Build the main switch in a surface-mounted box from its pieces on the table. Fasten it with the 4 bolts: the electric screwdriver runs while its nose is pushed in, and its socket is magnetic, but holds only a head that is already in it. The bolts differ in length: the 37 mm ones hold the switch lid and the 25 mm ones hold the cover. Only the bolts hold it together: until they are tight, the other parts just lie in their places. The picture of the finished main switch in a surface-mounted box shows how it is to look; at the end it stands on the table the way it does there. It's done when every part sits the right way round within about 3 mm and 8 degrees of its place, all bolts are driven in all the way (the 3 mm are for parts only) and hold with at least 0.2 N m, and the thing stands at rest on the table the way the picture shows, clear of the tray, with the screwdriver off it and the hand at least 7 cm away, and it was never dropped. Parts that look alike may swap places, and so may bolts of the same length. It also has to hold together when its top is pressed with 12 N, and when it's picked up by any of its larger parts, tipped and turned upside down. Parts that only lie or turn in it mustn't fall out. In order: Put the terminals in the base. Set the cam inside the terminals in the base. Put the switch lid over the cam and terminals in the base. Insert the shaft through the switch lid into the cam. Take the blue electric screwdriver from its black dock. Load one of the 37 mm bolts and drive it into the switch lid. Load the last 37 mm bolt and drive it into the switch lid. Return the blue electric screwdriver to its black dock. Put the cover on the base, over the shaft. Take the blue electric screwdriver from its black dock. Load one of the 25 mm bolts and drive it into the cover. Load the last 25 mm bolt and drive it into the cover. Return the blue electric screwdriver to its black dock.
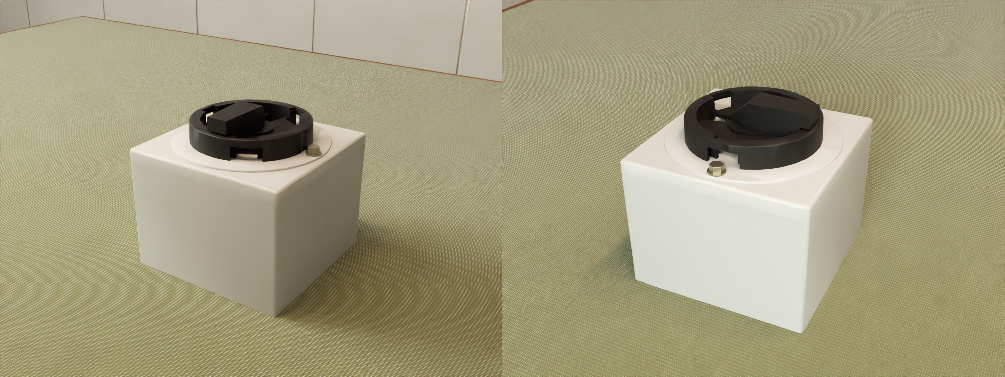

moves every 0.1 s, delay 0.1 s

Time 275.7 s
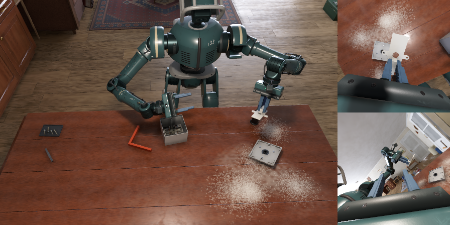C550 R528696439596473501517557420049e428727493 L607707433492594468420513559011e659692494

B500463500
B500462500
B500461500
B500460500
B500461500
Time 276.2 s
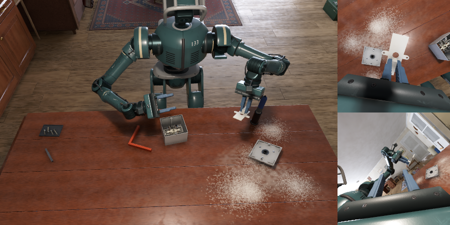C550 R507696438596473501517557420049e407727492 L586707432492594468420513559011e638692493

B500460500
B500461500
B500461500
B500461500
B500461500
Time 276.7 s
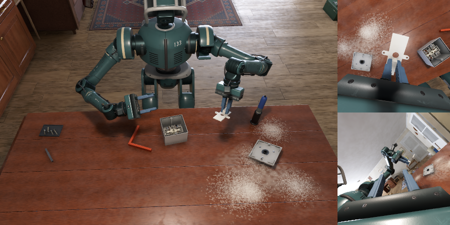C550 R485696437596473501517557420049e385727491 L564707431492594468420513559011e616692493

B499461500
B499462500
B500463500
B500465500
R500500499 B500466500
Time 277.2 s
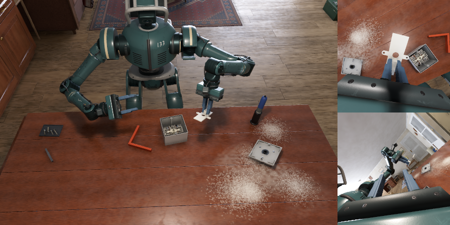C550 R464696436596473501517557419049e364727490 L543707430492594468420513559011e595692492

B500467500
B500468500
B500469500
B500471500
B500474500
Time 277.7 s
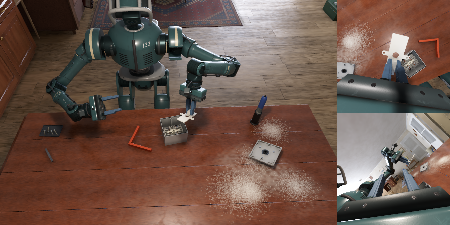C550 R446696435596473501517557420049e346727489 L525707429492594468420513559011e577692491

B500475500
B500477500
B500479500
B500481500
B500483500
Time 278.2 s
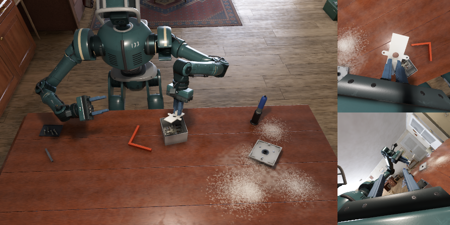C550 R432696435596473501517557419049e333727489 L511707429492595468420513559011e563692490

B500486500
B500488500
B500490500
B500492500
B500495500
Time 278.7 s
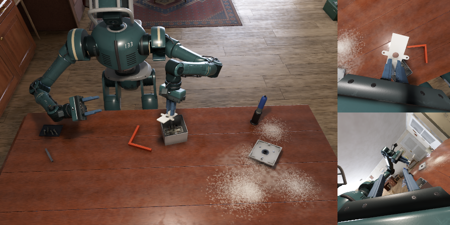C550 R425696434596473501517557420049e325727488 L504707428492594468420513559011e556692490

hold
hold
hold
hold
hold
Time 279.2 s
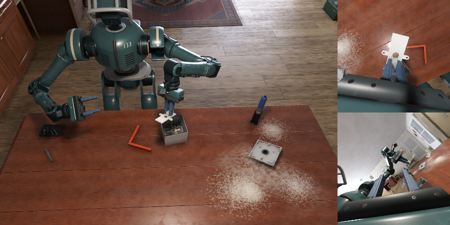C550 R424696434596473501517557420049e324727488 L502707428492594468420513559011e554692490

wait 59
L500501500500499500500
L500502501501496501500
L500505503502491503500
L500509505504485505500
L501513506505479506500
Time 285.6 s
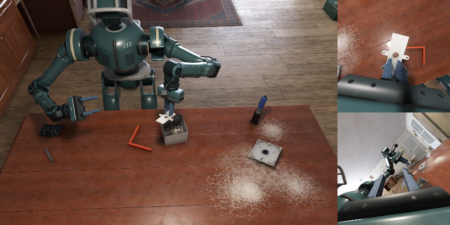C550 R424696434596473501517557420049e324727488 L502709429492595470414509551011e555692490

L501516507506474507500
L500517508506472507500
L500517508506472507500
L501516507506472507500
L501517508506471506500
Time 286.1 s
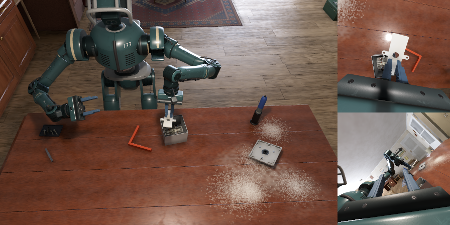C550 R424696434596473501517557420049e324727488 L502718433493597476400493503011e555696492

L500517508506471505500
L500516508505471505500
L501517508505470505500
L502517508506470504500
L501517508506471504500
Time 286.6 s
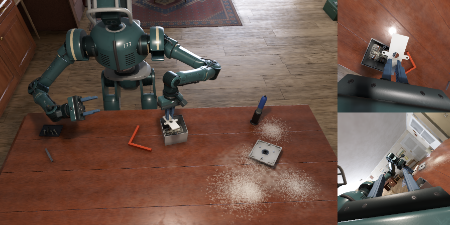C550 R424696434596473501517557419049e324727488 L502727437494598483415486449011e556699494

L500516508505471504500
L500517508505470503500
L501516508505471502500
L501516508505471502500
L501516508505470502500
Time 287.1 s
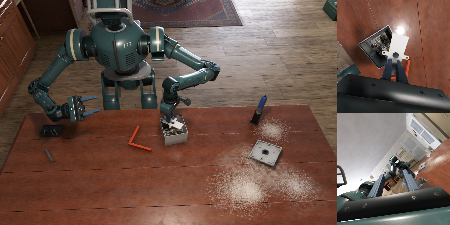C550 R424696434596473501517557420049e324727488 L501736441496599490457489410011e556703496

L500516507504470501500
L500517508504470500500
L500517508504473500500
L501519506504476500500
L501520504503483500500e501504503
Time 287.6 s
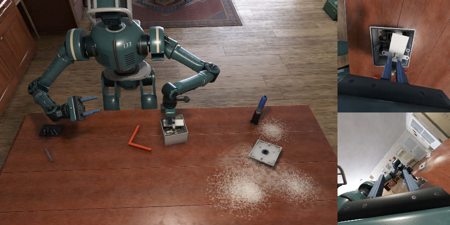C550 R424696434596473501517557420049e324727488 L502746445498600496510496401011e556707498

L500522502501491500500
L500522501500496500500
L500523500
L500521500
L500516500
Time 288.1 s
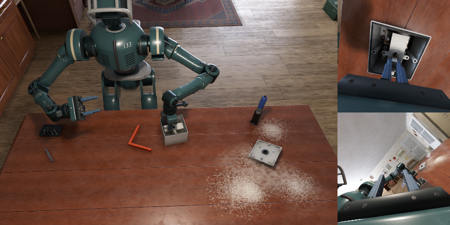C550 R424696434596473501517557419049e324727488 L502758445498600498523499403011e556710499

L500509500
L500504500
hold
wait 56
L500501501
L500504502501500499500
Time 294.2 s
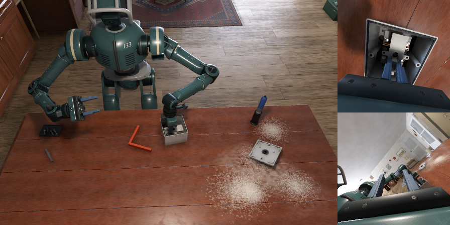C550 R424696434596473501517557420049e324727488 L502762445498600498523498403011e556711500

L500505502
L500504501
L500503500
L500503500
hold
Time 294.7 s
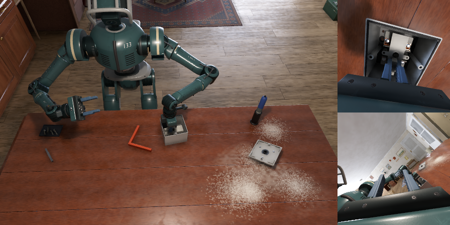C550 R424696434596473501517557420049e324727488 L502764446499600499523499403011e556712500

hold
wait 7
L500501499
L500502499
L500503500
L500502500
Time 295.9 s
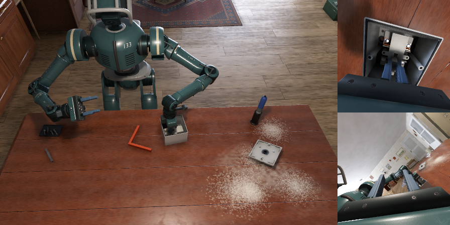C550 R424696434596473501517557420049e324727488 L502764446499600499523499403011e556713500

hold
hold
hold
hold
hold
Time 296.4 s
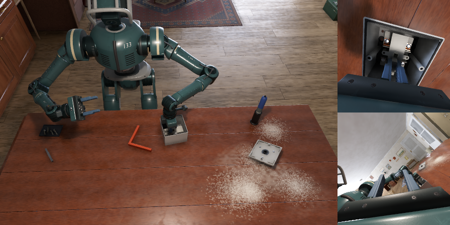C550 R424696434596473501517557419049e324727488 L502765446499600499523499403011e556713500

hold
hold
hold
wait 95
R499501500 L500501500500500500514
R496503500500501502500 L500501500500500500511
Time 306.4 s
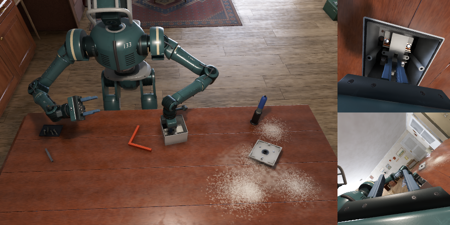C550 R424696434596473501517557419049e324727488 L502765446499600499523499403011e556713500

R491507499500503504503 L500500500
R482514498499505508500 L500495500
R473522496499507511494 L500490500
R465527496499509514500 L500481500
R460531496499510517493 L500474500
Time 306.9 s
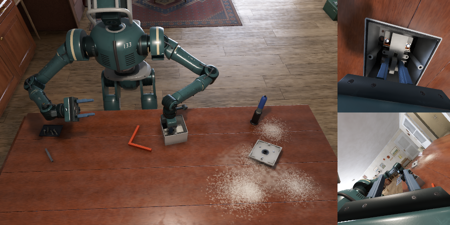C550 R416702433599484494504557418048e317723494 L502763446499600499523499403025e556712500

R458532495498510518500 L500471500
R457533494498510519497 L500472500
R458532495499510518500 L500479500
R457531495499510518497 L500487500
R455532496499509519500
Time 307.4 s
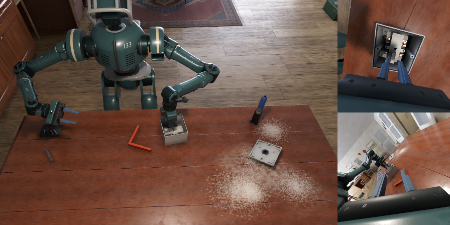C550 R393720430595517475470550419038e305708508 L502749446499600499523499403022e556708498

R455533496499509519497 L500499500
R455533496499509519500
R454533496499509519497
R454532496499509519500
R455531496500508520497
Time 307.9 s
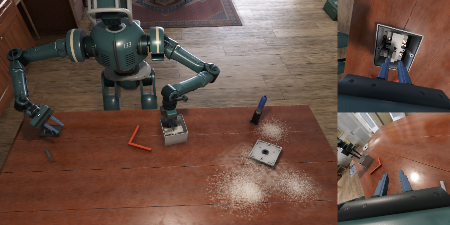C550 R368739427578547459441532426029e300695518 L502748446499600499523499403022e556708498

R454530496500508520500
R454531497500508519500
R459532496500508518500
R465533495500507516500
R479531494500504510500
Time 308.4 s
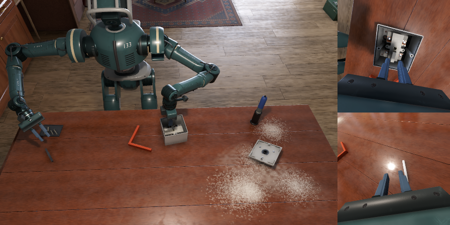C550 R343756425549570448424506436026e299690521 L502748446499600499523499403022e556708498

R491529493501502506503
R499522495
R502513497500501501494
R501506499
hold
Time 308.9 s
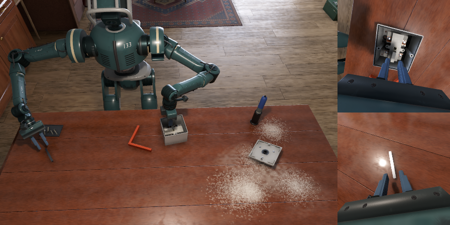C550 R337769422539575447421498439028e300698518 L502748446499600499523499403022e556708498

R500500500
hold
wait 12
R501502499
R502505498
R503509497
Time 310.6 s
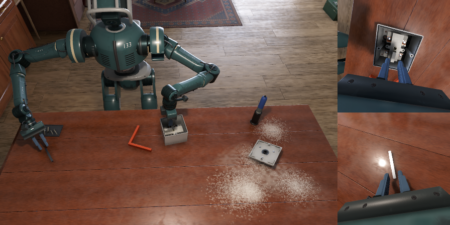C550 R338770421539575447420498439023e300698517 L502748446499600499523499403022e556708498

R504510497
R503509497
R501507498
hold
hold
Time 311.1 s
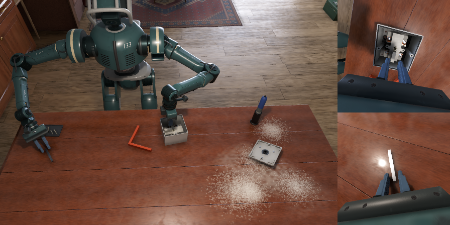C550 R339775420539575447421498439023e301703516 L502748446499600499523499403022e556708498

R500500500500500500476
hold
hold
hold
hold
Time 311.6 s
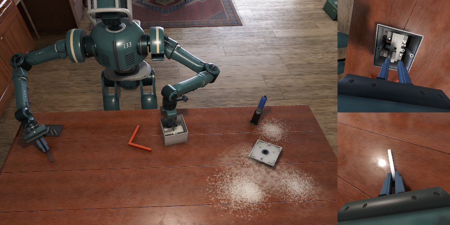C550 R339775420539575447421498439007e301703516 L502748446499600499523499403022e556708498

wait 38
R500498500 L500497500500501500500
R500493500 L500493499499502501500
R500484500 L500485499496504501500
R500474501 L500476499494507501500
R500467501 L499465498492509501500
R500466500 L499457496490511501500
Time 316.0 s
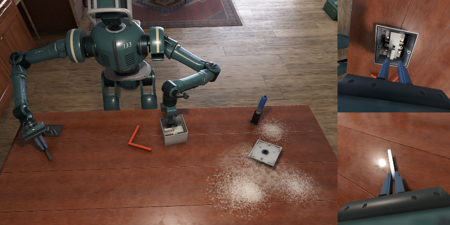C550 R339768420539575447420498439007e301699517 L502741445498600494516494402022e557705498

R500472500 L500453497488512501500
R500481499 L500452498488512501500
R500490500 L499456498489511500500e504483502
R500496500 L499463498491510500500
L500472498493507500500
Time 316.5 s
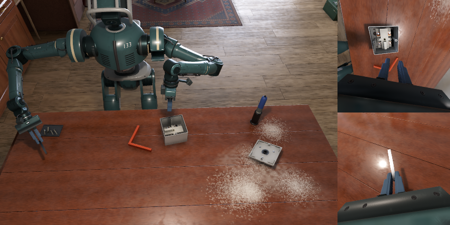C550 R339755420539575447420498439007e300693519 L501716444493596474495473404022e560697499

L500482498495504500500
L500490499497503500500e501493501
Re500500499 L499497500
L500499500
hold
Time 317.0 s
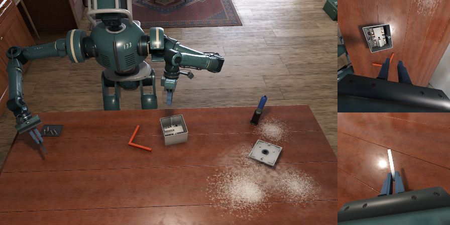C550 R339755420539575447420498439007e300693519 L501707444491594466487465407022e560692500

hold
hold
R500500500 B500501500
B500504500
B500507500
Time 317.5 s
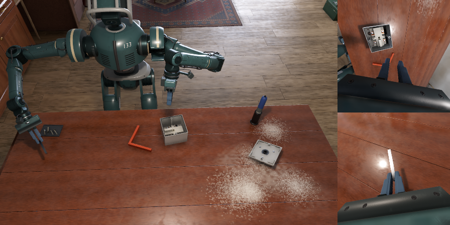C550 R339755420539575447420498439007e300693519 L502707444491594466487466407022e561692500

B500510500
B500513500
B500516500
B500519500
B500522500
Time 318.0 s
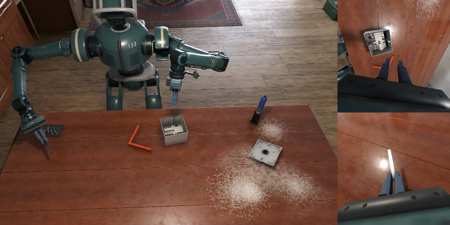C550 R346755420539575447420498439007e306693519 L508707444491594466487465407022e567692501

B500525500
B500527500
B499529500
B499530500
B500532500
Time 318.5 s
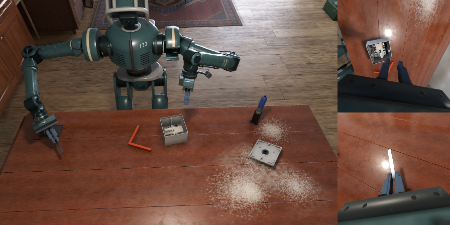C550 R361755421539575447420498439007e320693520 L523707445491594467487466407022e581692501

B500534500
B500536500
B500537500
B500537500
B499538500
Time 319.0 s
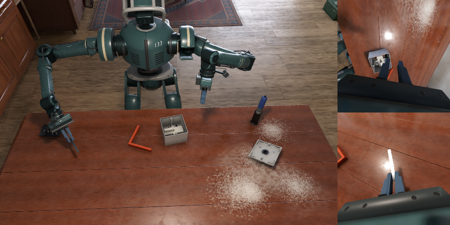C550 R380755422539575447420498439007e339693521 L543707446491594466487465407022e600692502

B499539500
B500539500
B500539500
B500538500
B500538500
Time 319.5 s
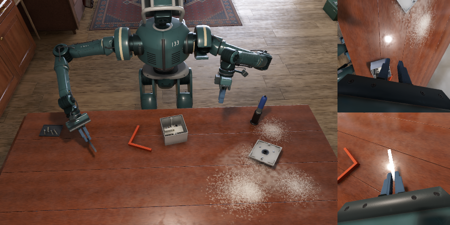C550 R402755423539575447420498439007e360693522 L564707447491594467487466407022e621692503

B500537500
B499535500
B499534500
B500533500
B500531500
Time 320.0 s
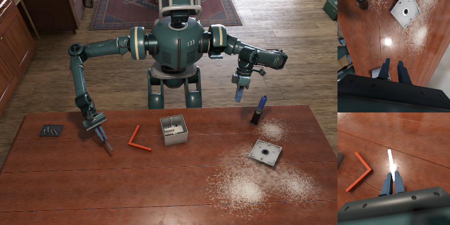C550 R421755424539575447420498439007e380693523 L584707448491594466487465407022e641692505

B500529500
B500527500
B500525500
B500522500
B500519500
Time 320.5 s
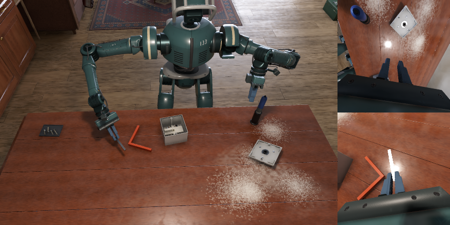C550 R437755425539575447420498439007e396693524 L599707449491594466487465407022e657692505

B500516500
B500513500
B500511500
B500508500
hold
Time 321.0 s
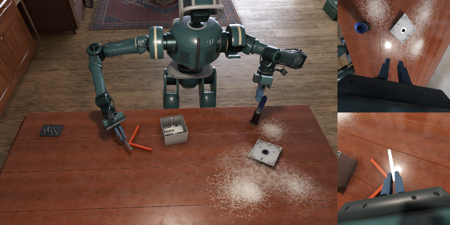C550 R444755425539575447420498439007e404693524 L607707449491594466487465407022e665692506

B500501500
hold
hold
hold
hold
hold
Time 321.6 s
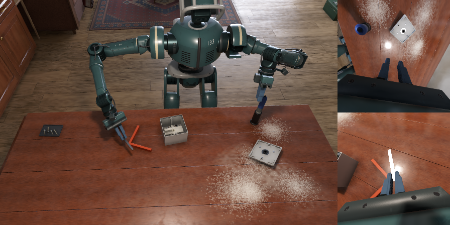C550 R445755425539575447420498439007e406693524 L607707449491594466487465407022e666692506

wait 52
R501499500
R503497501502502498500
R507493501505505494500
R513488502509508490500
R518484503513511487500
R522479504517514485500
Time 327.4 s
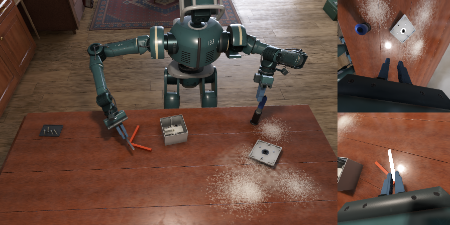C550 R448752426541576450417509446007e406693523 L607707449491594466487465407022e666692506

R524477504519515484500
R525477505520516485500
R524477505521516485500
R524477504522516486500
R525479504522516487500
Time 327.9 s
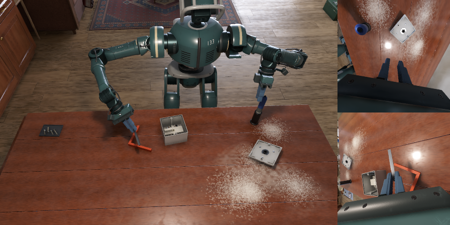C550 R461740429551579465414547482007e407697518 L607707449491594466487465407022e666692506

R526480505522517488500
R526482507523516489500
R527485508524516489500
R528488508524516490500
R528491510525516492500
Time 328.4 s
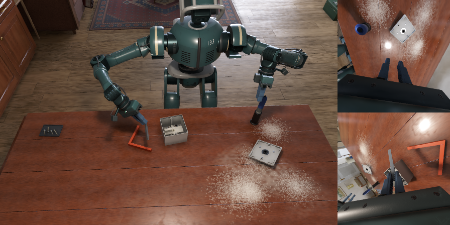C550 R475729432559579482428562532007e411702508 L607707449491594466487465407022e666692506

R528494512525515493500
R530497513526515493500
R531500514526515494500
R530502515526514495500
R529504515527514497500
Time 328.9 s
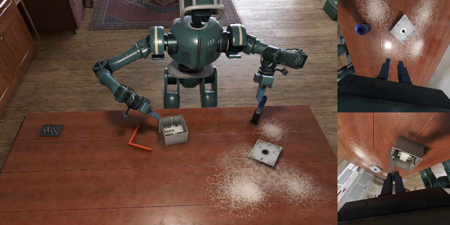C550 R492727439567575501452542577007e415705501 L607707449491594466487466407022e666692506

R531504514528514498500
R529507513525512498500
R521515510518509499500
R513523506512506500500
R506528503
